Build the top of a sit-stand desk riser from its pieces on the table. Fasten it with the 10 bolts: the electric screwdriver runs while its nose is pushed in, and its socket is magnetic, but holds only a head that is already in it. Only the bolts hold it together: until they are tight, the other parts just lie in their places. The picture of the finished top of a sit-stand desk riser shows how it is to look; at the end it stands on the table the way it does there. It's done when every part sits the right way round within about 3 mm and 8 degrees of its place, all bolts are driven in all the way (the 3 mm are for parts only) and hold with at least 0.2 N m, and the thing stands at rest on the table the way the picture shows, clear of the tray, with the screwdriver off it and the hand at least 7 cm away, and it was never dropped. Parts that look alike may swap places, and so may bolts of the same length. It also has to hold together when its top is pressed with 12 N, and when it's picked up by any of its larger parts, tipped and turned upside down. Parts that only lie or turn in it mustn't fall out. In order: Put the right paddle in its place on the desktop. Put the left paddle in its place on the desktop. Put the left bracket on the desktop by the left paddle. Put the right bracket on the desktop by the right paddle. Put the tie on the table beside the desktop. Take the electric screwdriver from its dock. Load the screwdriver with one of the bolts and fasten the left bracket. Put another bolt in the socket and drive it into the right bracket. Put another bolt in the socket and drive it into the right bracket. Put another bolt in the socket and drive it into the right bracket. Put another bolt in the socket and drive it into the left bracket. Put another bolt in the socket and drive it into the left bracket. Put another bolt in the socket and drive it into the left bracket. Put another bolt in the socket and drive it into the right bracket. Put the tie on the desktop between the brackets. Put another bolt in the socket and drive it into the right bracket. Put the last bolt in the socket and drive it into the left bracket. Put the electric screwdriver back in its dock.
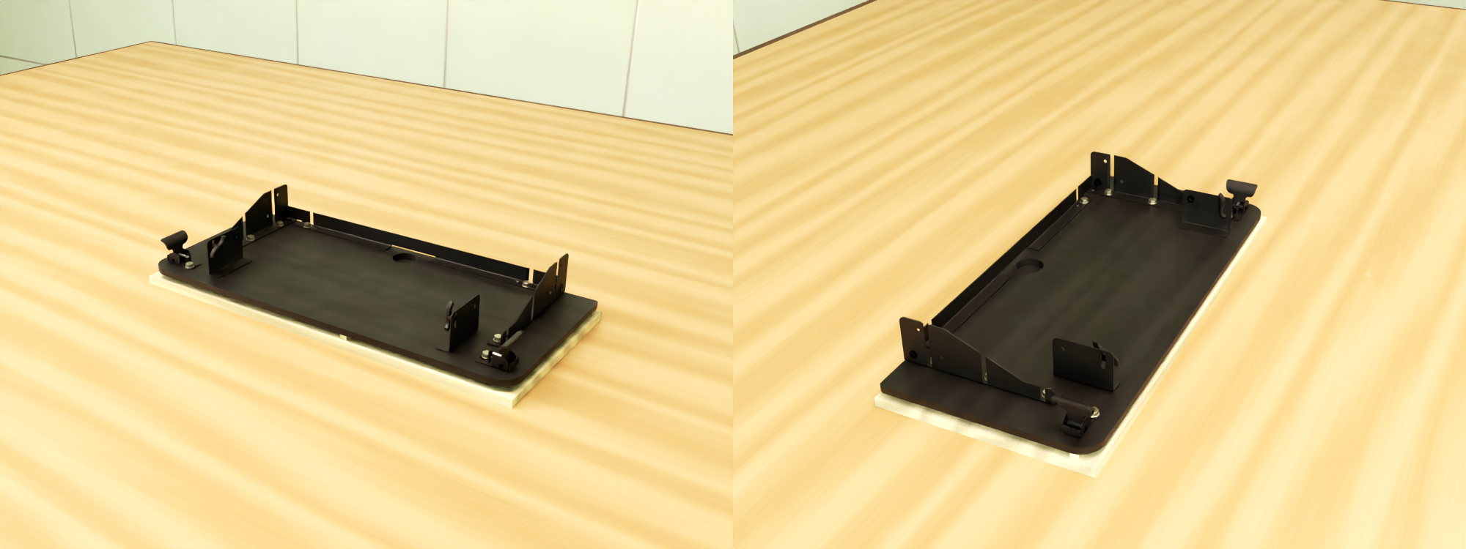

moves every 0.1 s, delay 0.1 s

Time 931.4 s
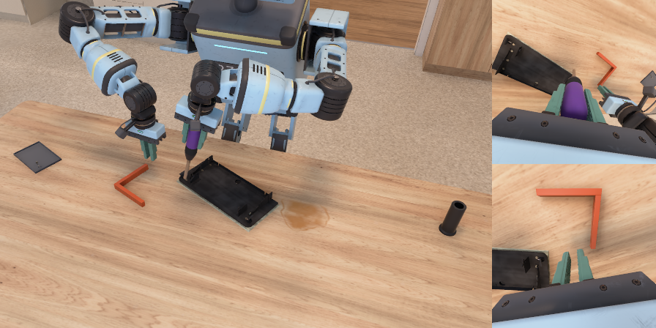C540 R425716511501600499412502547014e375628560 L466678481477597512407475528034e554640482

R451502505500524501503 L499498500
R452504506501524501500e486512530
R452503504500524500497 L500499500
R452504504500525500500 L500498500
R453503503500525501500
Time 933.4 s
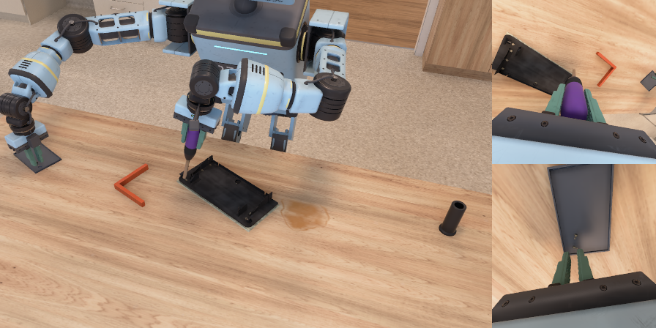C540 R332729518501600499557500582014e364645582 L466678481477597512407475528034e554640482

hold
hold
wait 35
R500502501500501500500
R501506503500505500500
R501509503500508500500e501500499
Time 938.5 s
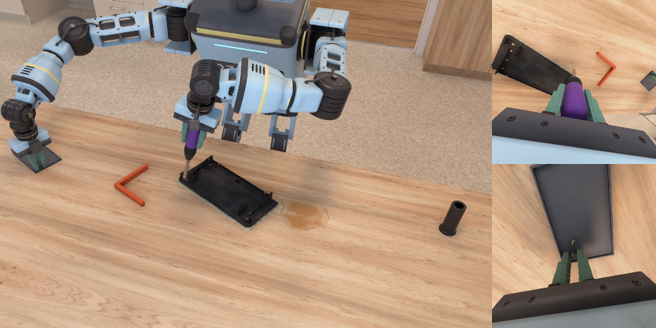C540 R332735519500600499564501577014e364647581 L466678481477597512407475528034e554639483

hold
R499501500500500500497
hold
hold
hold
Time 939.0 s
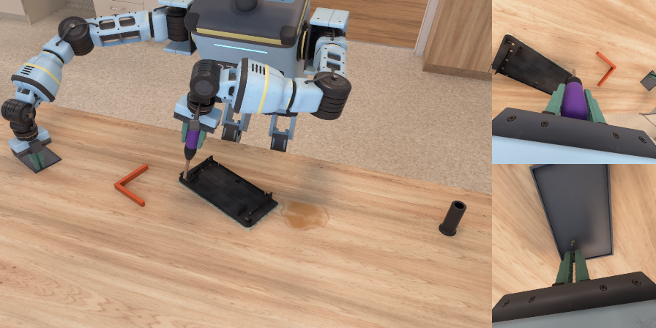C540 R332735519500600499564500576006e364647581 L466678481477597512407475528034e554639483

hold
R500501500500500500496
hold
hold
R500501500500500500509
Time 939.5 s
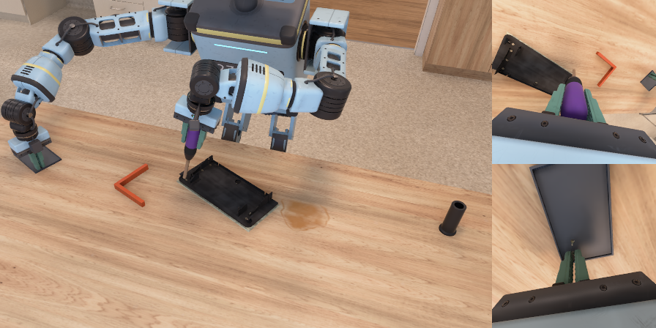C540 R332735519500600500564500576006e364647581 L466678481477597512407475528034e554639483

hold
hold
hold
R500501500
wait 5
R500500500
R499493502
R498485505
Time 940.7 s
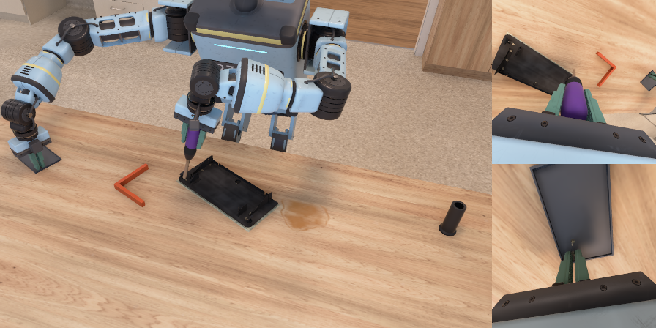C540 R332734519500600500564500576006e364647581 L466678481477597512407475528034e554639483

R495484519
R492488533
R491498533
R493507523
R497511512
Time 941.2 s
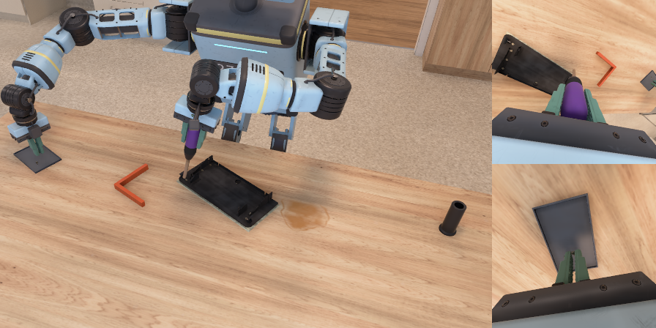C540 R328730532500600499564501576006e362644594 L466678481477597512407475528034e554639483

R499510503
R500507500
R500505500
R500504500
hold
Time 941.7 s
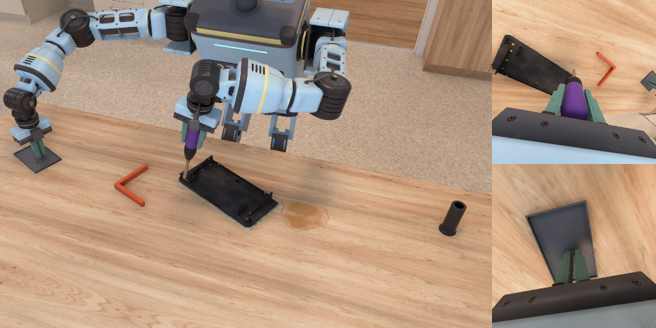C540 R328734533500600500565500576006e362646594 L466678481477597512407475528034e554639483

R500501499
R500501500
hold
R500501500500500500515
R500501500500500500508
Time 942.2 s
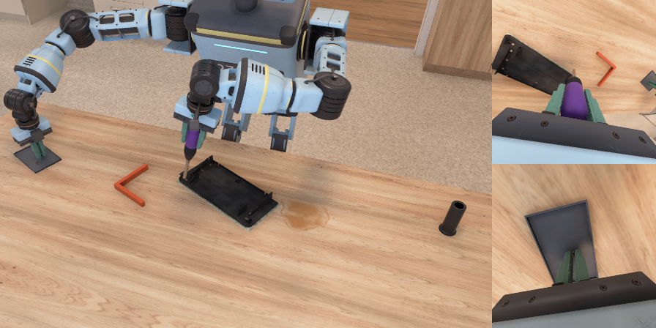C540 R328735533500600500564500576008e362646594 L466678481477597512407475528034e554639483

R500500500
hold
R500499500
R500495500
R500489500500500500497
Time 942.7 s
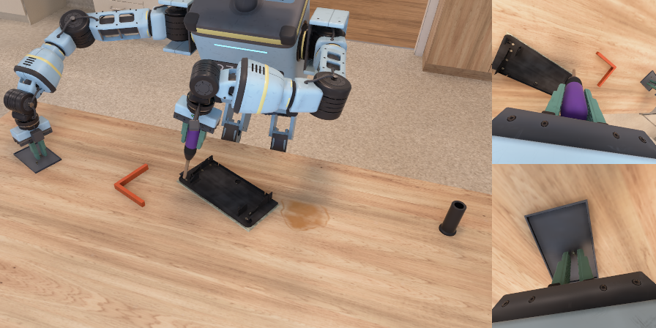C540 R328734533500600500564500576014e362646594 L466678481477597512407475528034e554639483

R502487497499499499509
R504488495498499497500
R503492496498500498497
hold
hold
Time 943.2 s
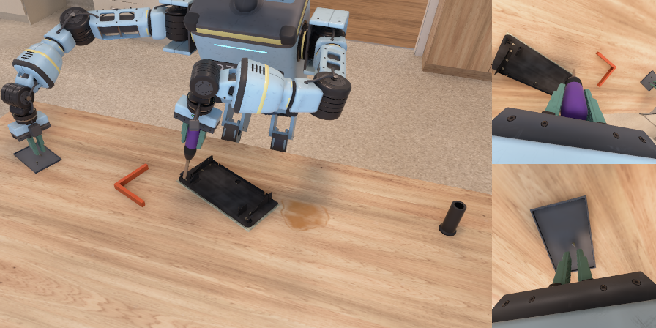C540 R329729531502600497564501577010e362645596 L466678481477597512407475528034e554639483

hold
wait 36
R500501501500498500500
R501504502500494500500
R501506503500492500500
R501507503500491500500
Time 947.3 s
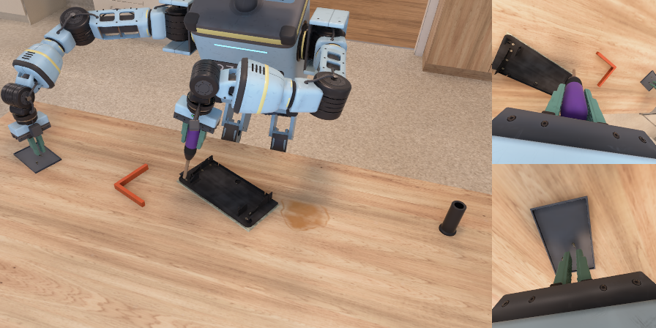C540 R329730532503600497561501579010e362645596 L466678481477597512407475528034e554639483

R500508502500492500500
R500508501
R500506500
R500504500
R501504500
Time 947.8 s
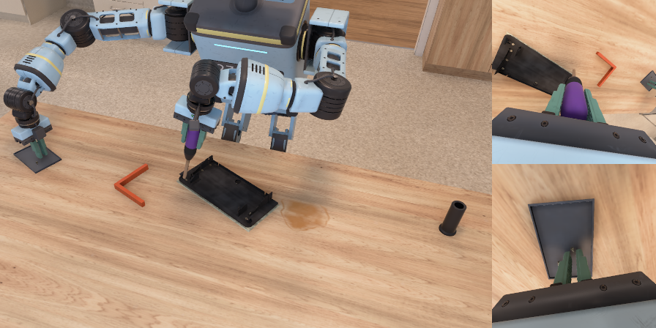C540 R329734533503600498552501585010e362646595 L466678481477597512407475528034e554639483

R501503500
R500502500
R500502500
hold
R500502500500500500503
hold
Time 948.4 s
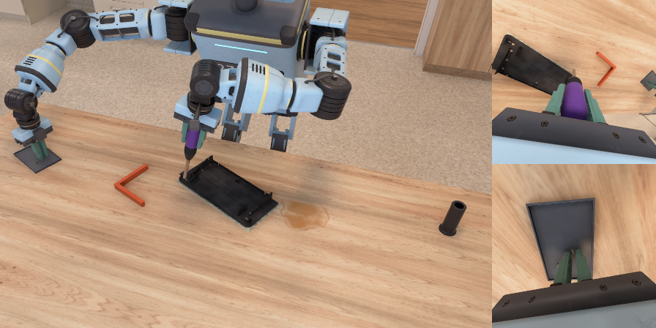C540 R329735533503600498552501585010e362647595 L466678481477597512407475528034e554639483

R500502500500500499495
hold
hold
hold
R500502499500500500493
hold
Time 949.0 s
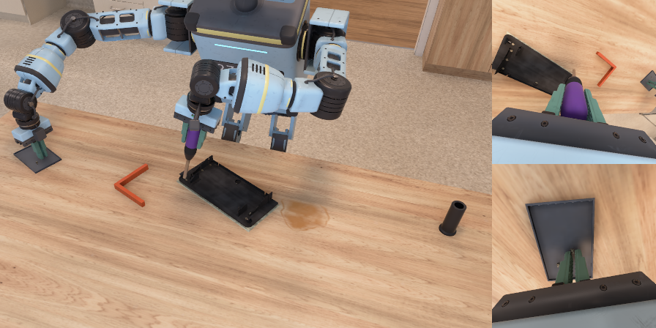C540 R329735533503600498552500585006e362647595 L466678481477597512407475528034e554639483

hold
hold
hold
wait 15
R501499500499498500500
R504492498499496499500
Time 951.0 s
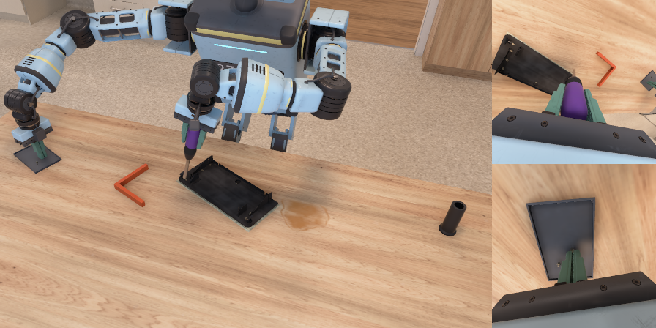C540 R329735533503600498552500585002e362647594 L466678481477597512407475528034e554639483

R513486495498491498500 L500498500
R527487491496481496500 L501498500
R538491488494473494500
R542494486493470493500
R542495486492470494500
